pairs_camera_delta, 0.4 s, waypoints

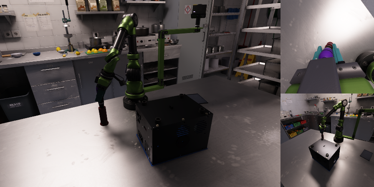R -212 22 830, -37 85 38, 7 -39 92, 35. Camera 524, -3 -91 -42

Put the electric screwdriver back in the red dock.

position x=+1 y=+12 z=+5 grip=-34
